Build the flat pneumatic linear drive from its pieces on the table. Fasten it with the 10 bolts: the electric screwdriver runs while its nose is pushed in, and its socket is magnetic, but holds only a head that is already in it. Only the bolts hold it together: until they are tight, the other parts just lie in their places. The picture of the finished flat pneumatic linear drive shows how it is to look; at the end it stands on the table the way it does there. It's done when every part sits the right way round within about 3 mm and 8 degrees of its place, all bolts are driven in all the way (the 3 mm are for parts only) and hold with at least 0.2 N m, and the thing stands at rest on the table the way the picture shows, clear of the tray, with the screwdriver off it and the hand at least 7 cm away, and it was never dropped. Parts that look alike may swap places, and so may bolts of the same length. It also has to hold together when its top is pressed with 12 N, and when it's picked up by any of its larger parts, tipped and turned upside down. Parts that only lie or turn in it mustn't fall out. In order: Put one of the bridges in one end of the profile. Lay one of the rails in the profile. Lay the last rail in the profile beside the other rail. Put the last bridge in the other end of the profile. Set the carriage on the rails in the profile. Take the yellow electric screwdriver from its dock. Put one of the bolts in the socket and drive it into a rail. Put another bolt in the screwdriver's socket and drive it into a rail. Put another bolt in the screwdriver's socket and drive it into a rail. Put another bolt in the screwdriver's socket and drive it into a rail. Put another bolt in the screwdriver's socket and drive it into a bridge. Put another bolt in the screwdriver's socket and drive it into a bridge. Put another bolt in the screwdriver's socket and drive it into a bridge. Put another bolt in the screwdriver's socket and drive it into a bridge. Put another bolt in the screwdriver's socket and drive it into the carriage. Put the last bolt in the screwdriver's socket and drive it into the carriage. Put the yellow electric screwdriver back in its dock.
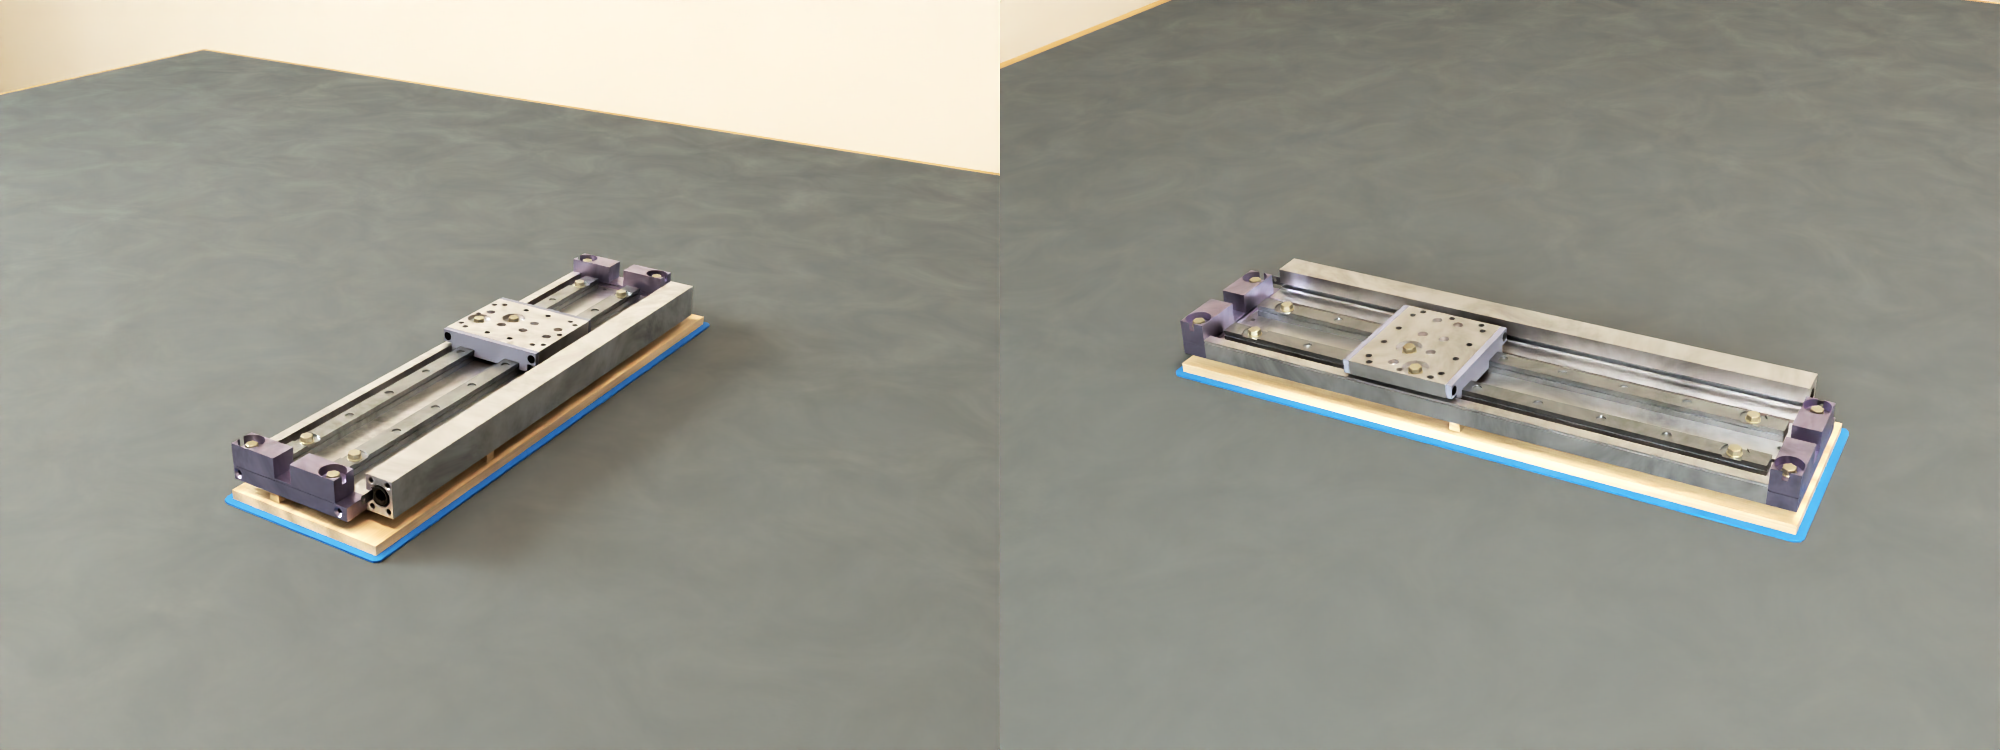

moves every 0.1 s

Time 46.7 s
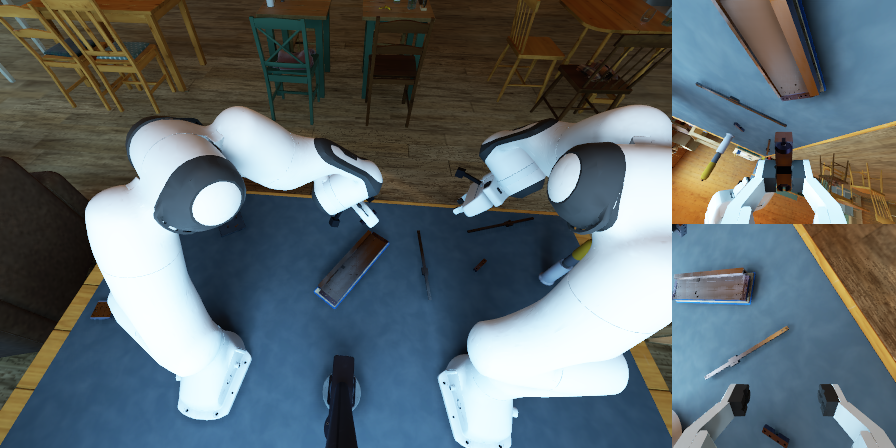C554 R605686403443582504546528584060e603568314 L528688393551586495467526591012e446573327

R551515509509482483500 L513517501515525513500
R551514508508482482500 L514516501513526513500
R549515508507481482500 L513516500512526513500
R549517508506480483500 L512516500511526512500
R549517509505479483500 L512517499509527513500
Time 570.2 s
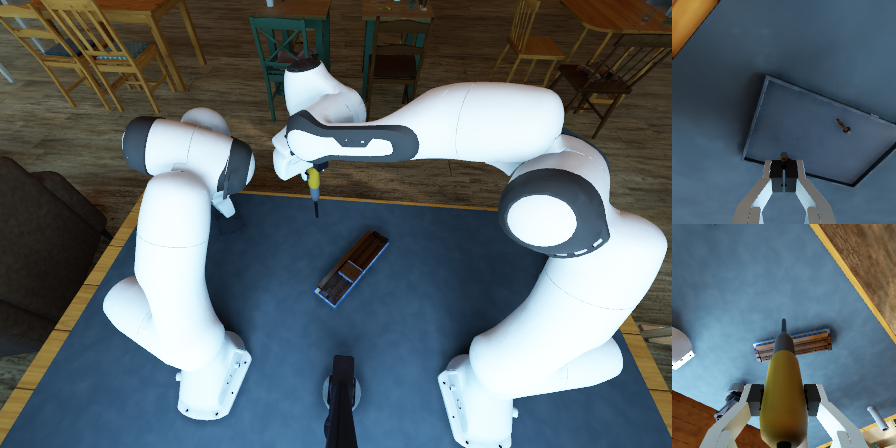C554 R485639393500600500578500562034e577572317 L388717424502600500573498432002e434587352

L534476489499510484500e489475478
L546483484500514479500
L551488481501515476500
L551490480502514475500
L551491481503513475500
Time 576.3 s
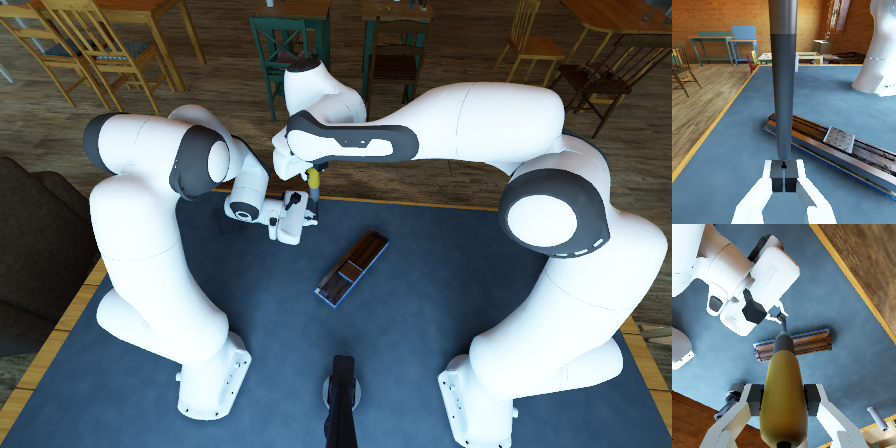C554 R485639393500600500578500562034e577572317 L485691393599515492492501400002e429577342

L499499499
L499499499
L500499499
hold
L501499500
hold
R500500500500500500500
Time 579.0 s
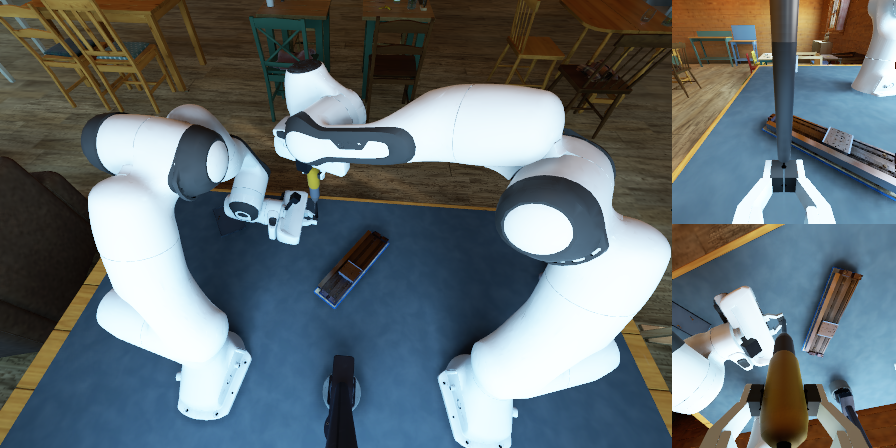C554 R485639393500600501591501458034e576571314 L485690392599515492492501400001e429576341

hold
hold
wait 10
L500500500500500500515
L500500500500500500508
hold
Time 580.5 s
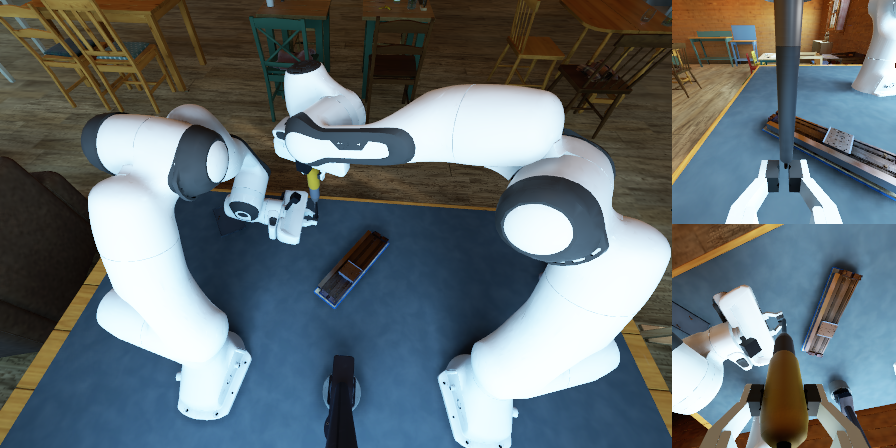C554 R485639392500600500591500458034e576571314 L485690393599515492492501400015e429576341

hold
hold
hold
L500502500
L500506500
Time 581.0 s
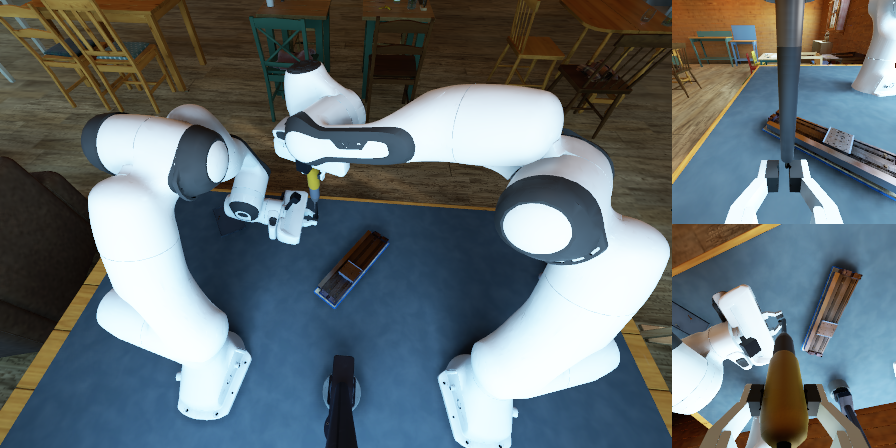C554 R485639392500600500591500458034e576571315 L485691393599515492492501400009e429577341

L500511500
L500512500
L500510500
hold
hold
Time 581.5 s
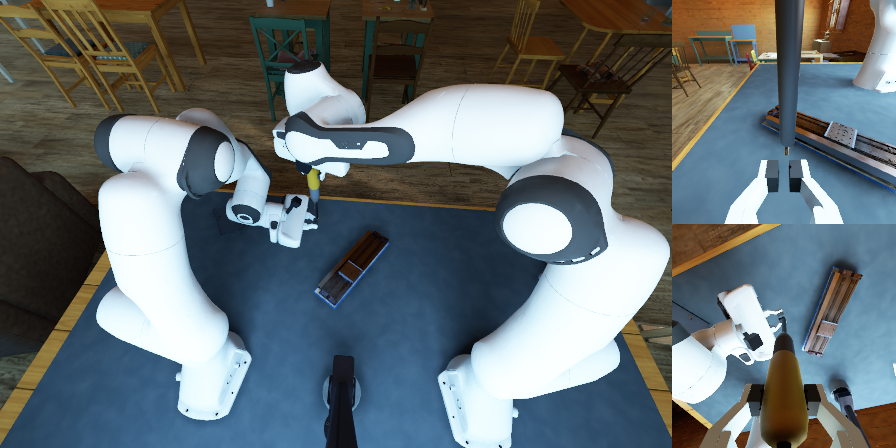C554 R485639392500600500591500458034e576571315 L485695393599515492491501400009e430580345

hold
hold
hold
hold
hold
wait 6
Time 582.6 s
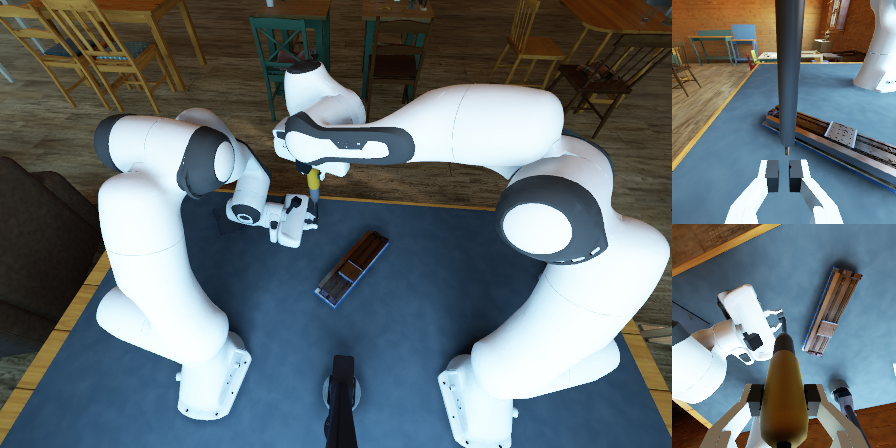C554 R485639392500600500591500458034e576571315 L485695393599515492492501400009e430579345

hold
R501499500
R509498498
R517497495
R515501483
R508508468 L500500500
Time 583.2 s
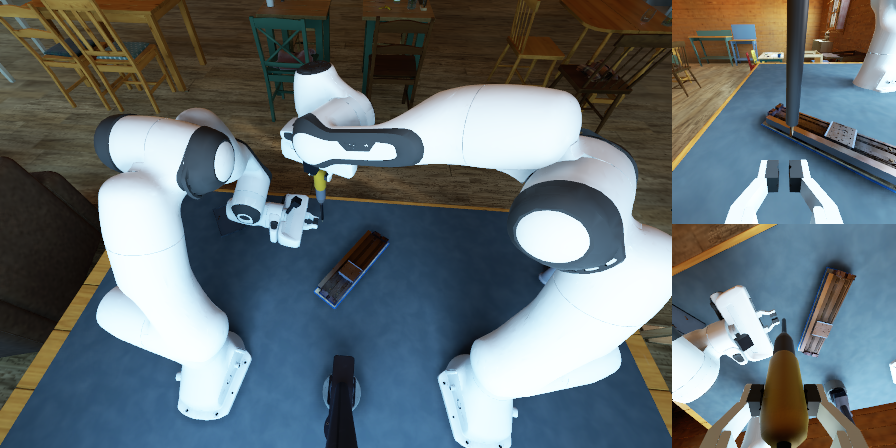C554 R490639391500600500591501458034e578568309 L485695393599515492492501400009e430579345

R502513457
R501515455
R500516453
R500516452
R500517452
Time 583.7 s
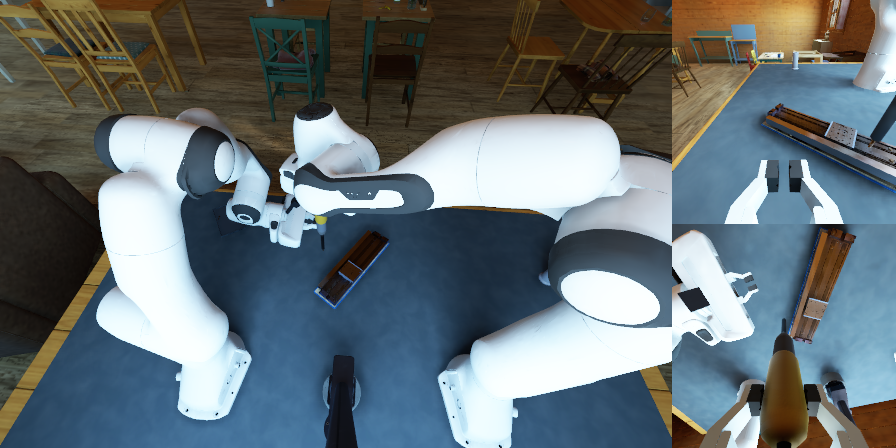C554 R491648365499600501591501458034e580562292 L486695393599515492492501400009e430579345

R499518452
R499517454
R500516459
R500517470
R500519481
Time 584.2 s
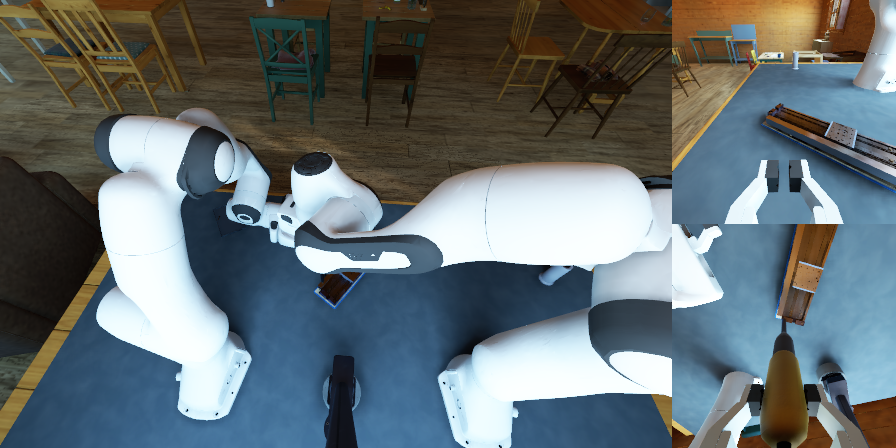C554 R491657344500600501591501458034e581561279 L485695393599515492492501400009e430579345

R500518491
R500516497
R500510499
hold
hold
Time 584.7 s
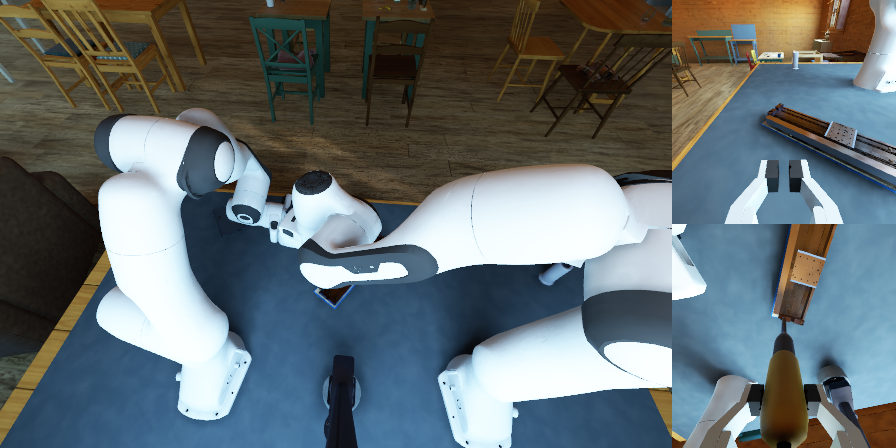C554 R491665340500600500591500458034e580561282 L485695393599515492492501400009e430579345

hold
hold
hold
hold
hold
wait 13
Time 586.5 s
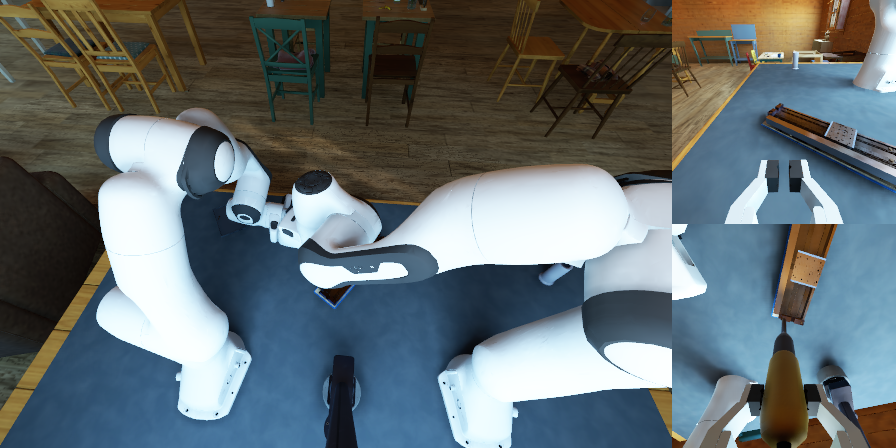C554 R491665340500600500591500458034e580561282 L485695393599515492492501400009e430579345

hold
hold
R500501500
R499502500
R499502500
R499501501
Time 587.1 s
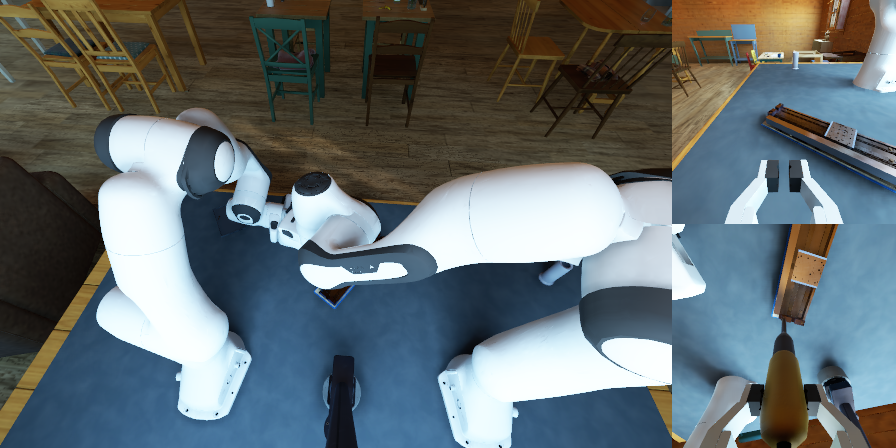C554 R491666340500600500591500458034e580561282 L485695393599515492492501400009e430579345

R500501501
R500501500
hold
R500500500
R500501500
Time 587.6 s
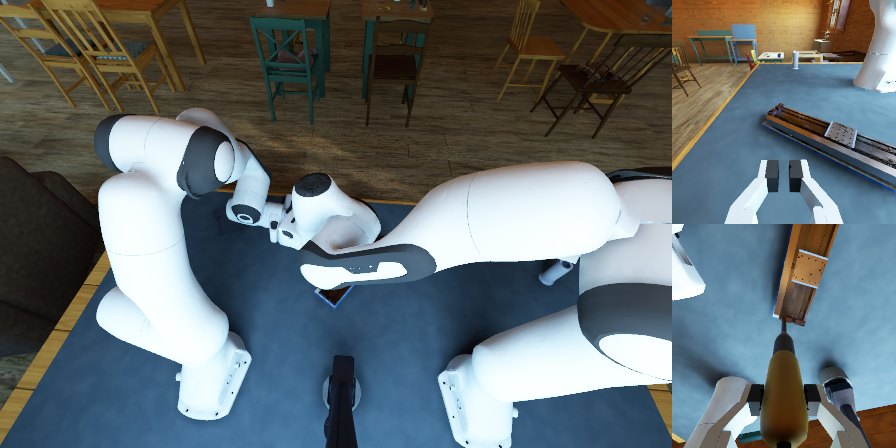C554 R490667340500600500591500458034e580561283 L485695393599515492492501400009e430579345

hold
hold
hold
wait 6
R499500500 L495499500
R499502500 L486498501
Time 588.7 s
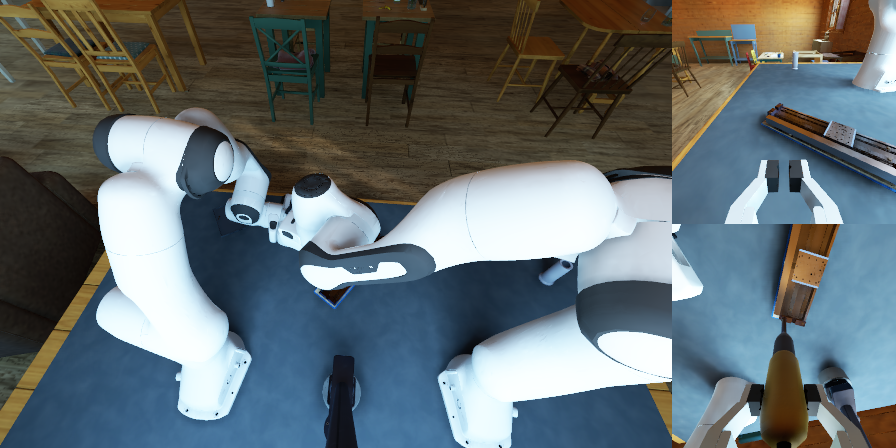C554 R490667340500600500591500458034e580561284 L484695393599515492492501400009e429579345

R500503500 L476498503502500501505
R500503500 L469500504506501504500
R500503500 L465502506512503509500
R500502500 L465505509519505513500
R500503500 L466508511523507516500
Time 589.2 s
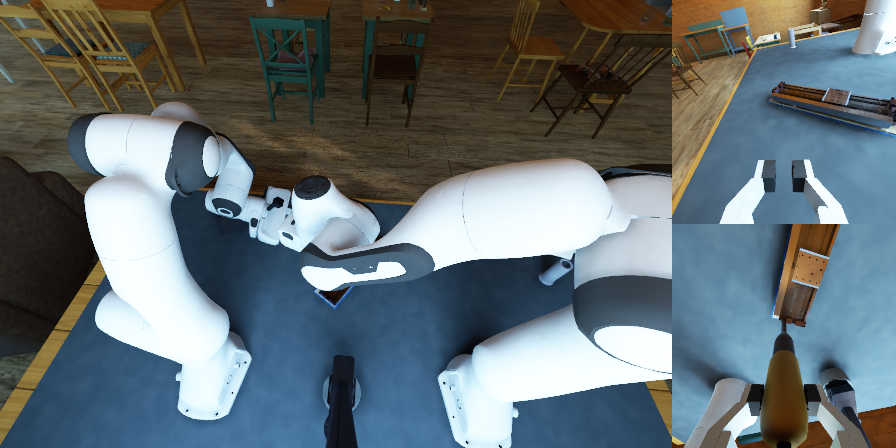C554 R490668340500600500591500458034e579561285 L469696395596528492487517402014e425576342

R500503499 L467509513524509518500
R499503499 L467508513523510518500
R499504499 L467509513522511518500
R500505500 L467510512521513518500
L468509512521515518500
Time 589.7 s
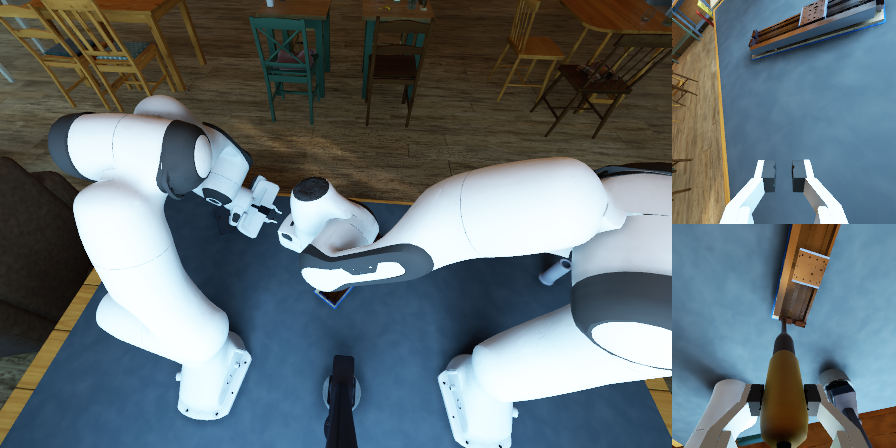C554 R490669340501600500591499458034e579562286 L448701402578562493455548424014e423573337

L467509512520516518500
L467509511518517519500e506499497
R501504500 L466509511517518519500
L466509512516519519500
L465509512514519519500
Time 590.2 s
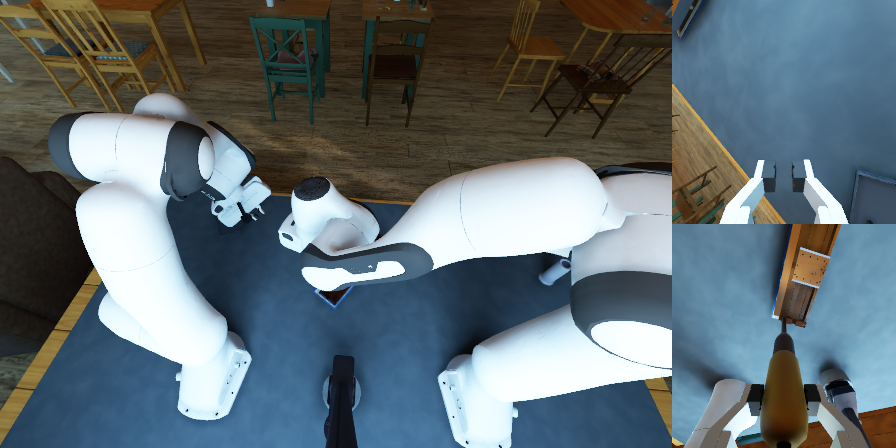C554 R490669340500600500591500458034e579562286 L430706408551586496420546462014e425572336

R500503500 L466509512513521519500
L465510512511522519500
L465510512510522519500
R501504499 L466509511508522519500
L466509511507523519500
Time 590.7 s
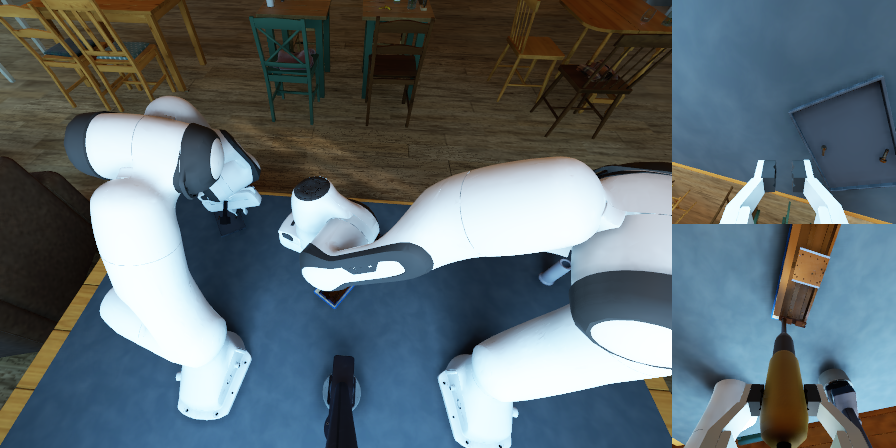C554 R490670340500600500591500458034e579562286 L411711414518598498402518505014e427575340

L470512510505521517500
L477517508503516514500
R500504500 L485519505502510509500
L494518502501505504500
R500504500 L499513501
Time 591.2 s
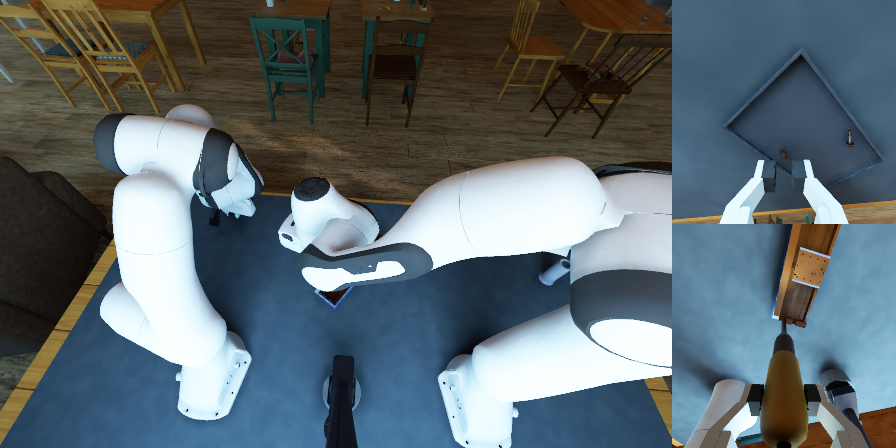C554 R490670340501600500591500458034e579562286 L402719417501600500404501527014e430581347

L500507500
R501504500
hold
R500504500
R500504500
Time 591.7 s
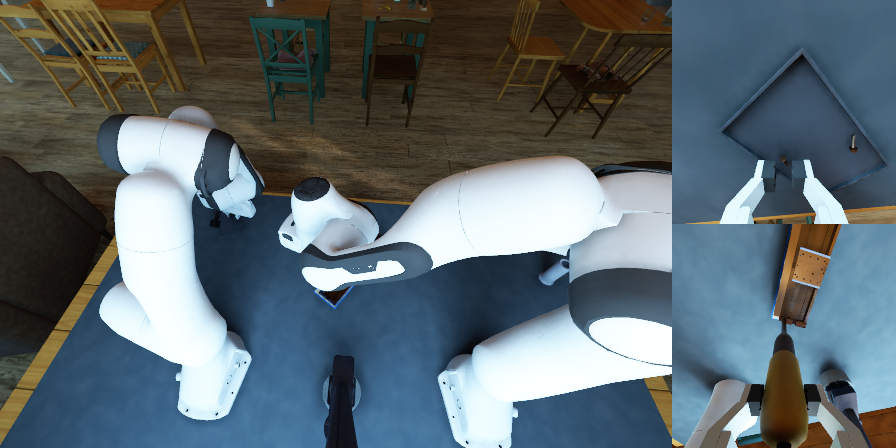C554 R490670341501600500591499458034e579562286 L402720417501600500404501527014e430582348

hold
hold
hold
R501503499
hold
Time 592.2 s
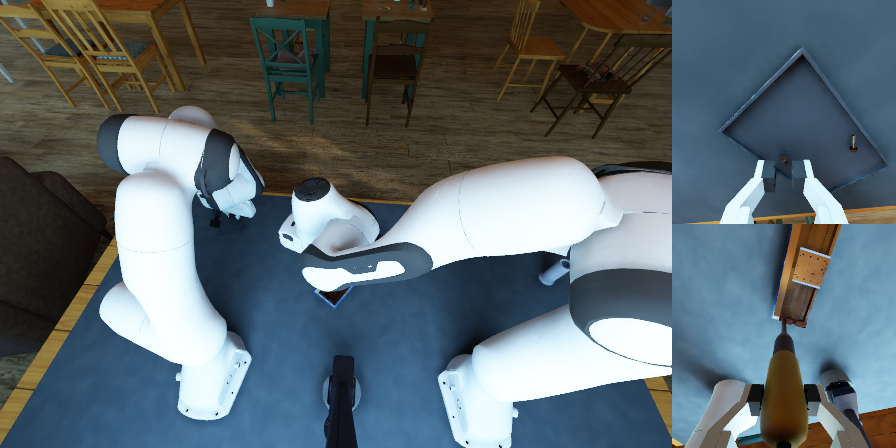C554 R490670340500600500591500458034e579562286 L402720417501600500404501527014e430582348

R501504500
hold
R501504500
R501504499
hold
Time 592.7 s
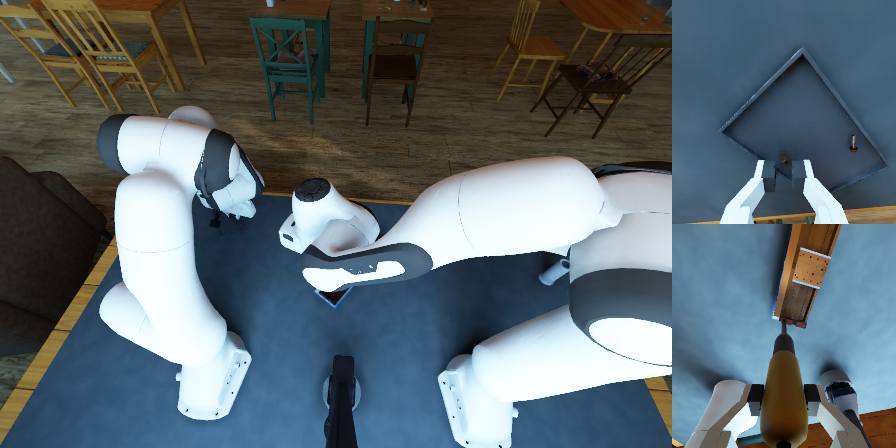C554 R490670340500600500591500458034e579562286 L402720417501600500404501527014e430582348

R500504499
hold
hold
hold
R501504500
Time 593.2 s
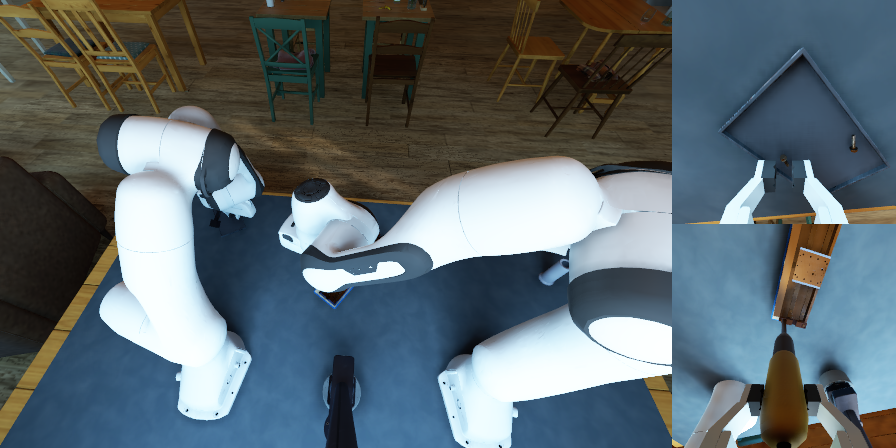C554 R490670340501600500591500458034e579562286 L402720417501600500404501527014e430582348

hold
hold
hold
hold
hold
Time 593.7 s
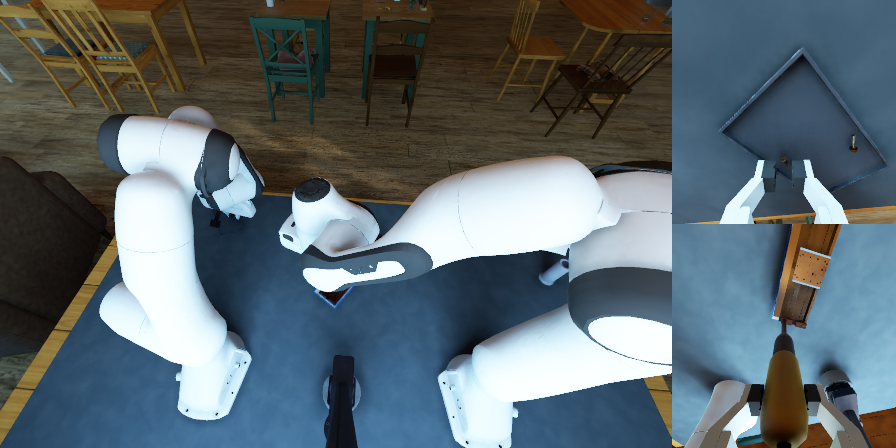C554 R490671341500600500591500458034e579562287 L402720417501600500404501527014e430582348

hold
hold
R501503499
hold
hold
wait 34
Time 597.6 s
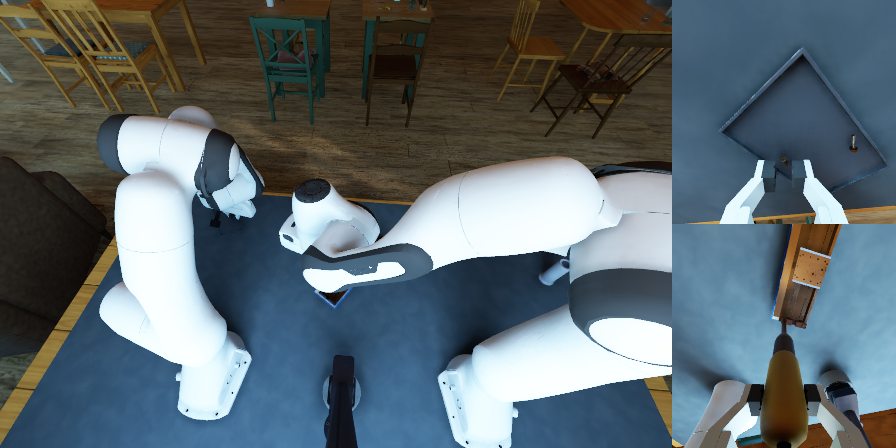C554 R490671340500600500591500458034e579562286 L402720417501600500404501527014e430582348

hold
hold
hold
hold
hold
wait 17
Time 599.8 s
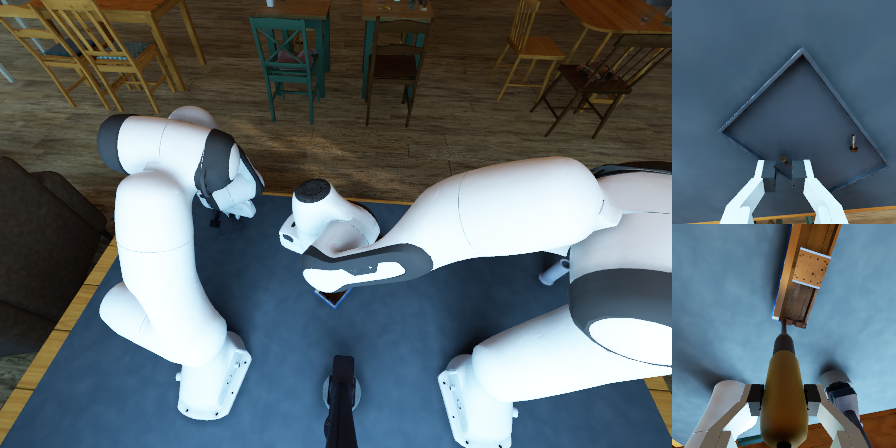C554 R490671340500600500591500458034e579562286 L402720417501600500404501527014e430582348

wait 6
R501502500 L500501500500499500500
R500499500 L500505500
R500495499 L501508501500498500500
R500491499 L501507500
R500483500 L500503500
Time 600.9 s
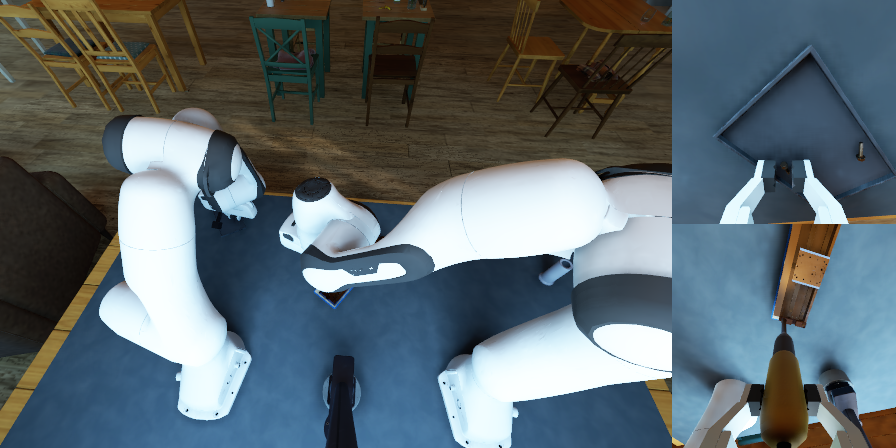C554 R490669340500600501591500458034e579561285 L402722417501600500403501525014e430584349

R500474502 L500502500
R501470507 L500502501
R502472518 L500502501
R502476530 L500502500
R502479541
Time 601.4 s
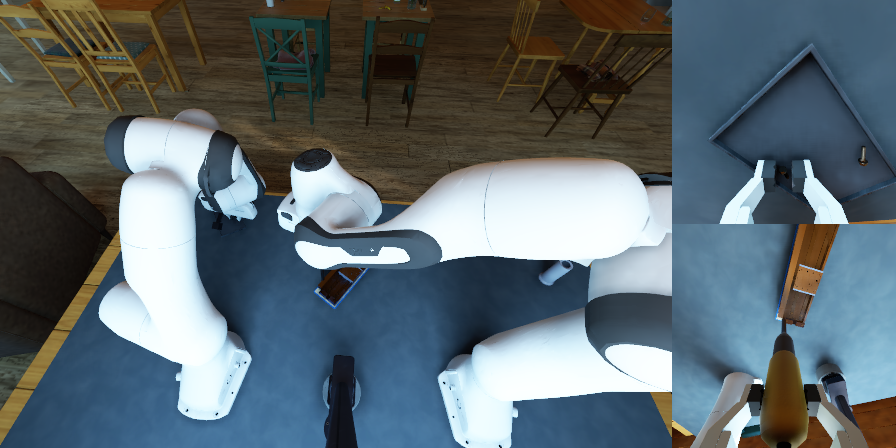C554 R491655348500600500591500458034e581561281 L402723417501600500403501525014e430584350

R501480545 L500501500500500500486
R502481547
R502481546
R502482546
R501483547
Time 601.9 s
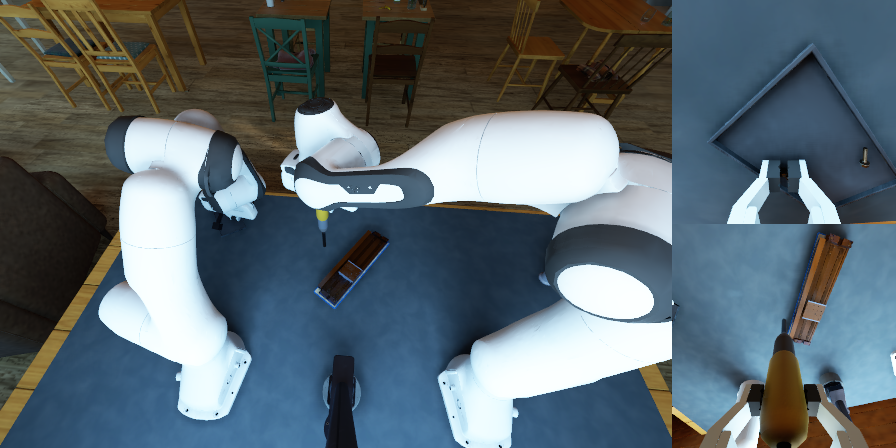C554 R492645372500600500591500458034e580563296 L402724417501600500403501525006e430585350

R500484547
R498485544
R491489533
R485494520
R483498509
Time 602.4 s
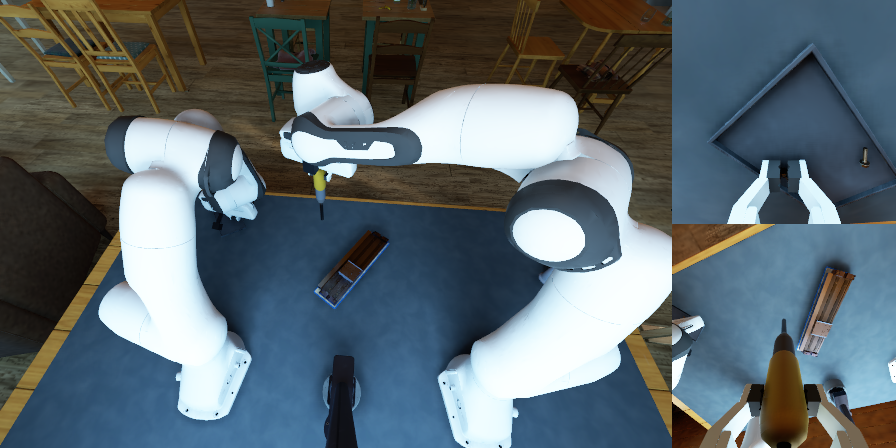C554 R488639392500600500591500458034e577570312 L402724417501600500403501525006e430585350

R487500504
R492500501
hold
hold
hold
hold
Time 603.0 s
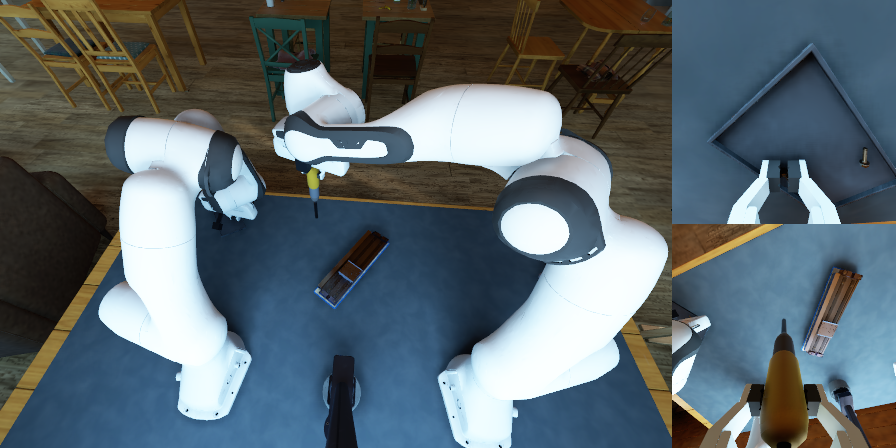C554 R485639393500600500591500458034e575571315 L402724417501600500403501525006e430585350

hold
L498495498
L496490496
L496494497
L498505497e504504503
L499508499
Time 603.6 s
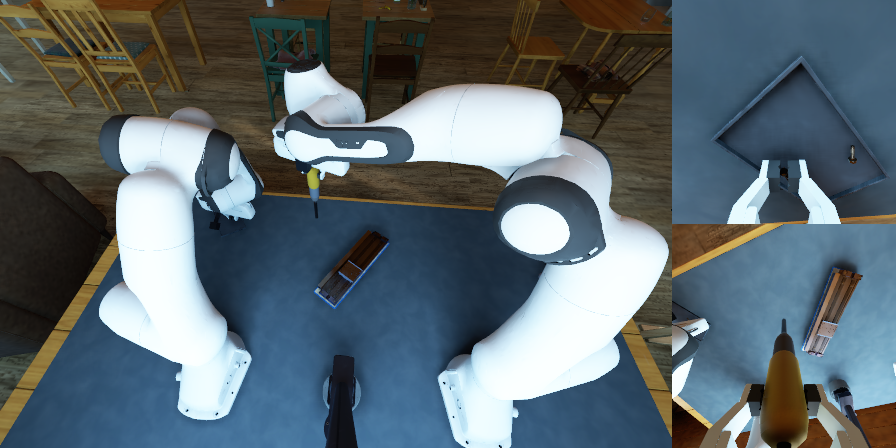C554 R485639393500600500591500458034e575571315 L401722416501600500403501525006e430583349

L500504500
R500499500 L499501500
L499501500
hold
L500500500500500500515
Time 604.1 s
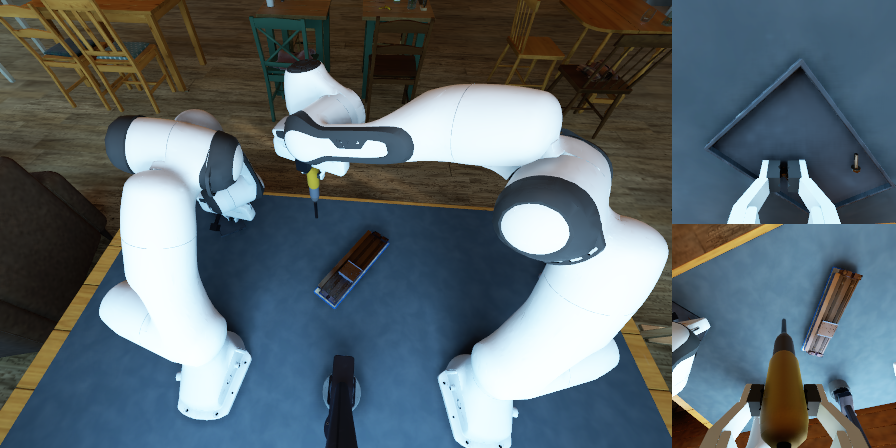C554 R485639393500600500591500458034e575571315 L400724416501600500403501525006e430584350

L500500500500500500504
hold
hold
hold
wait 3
L500499500
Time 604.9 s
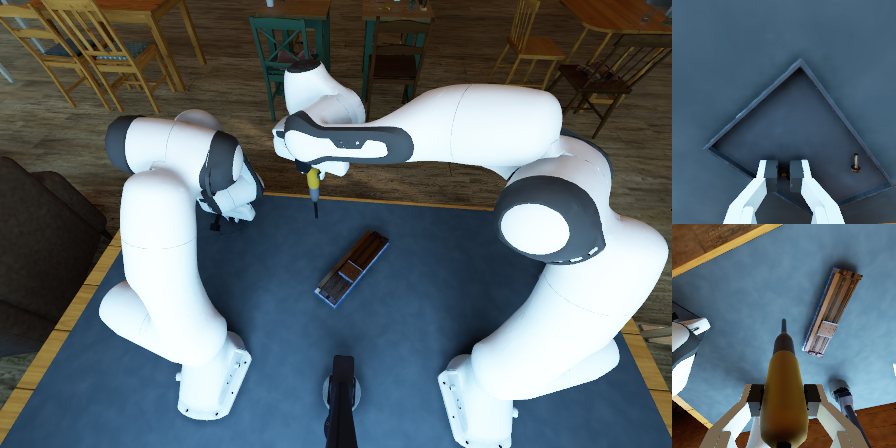C554 R485639393500600500591500458034e575571315 L400724416501600500403501525010e430585350

L501495502500498500500
L501490503500494500500
L500490507500486500500
L499495510500478500500
L499498510500479501500
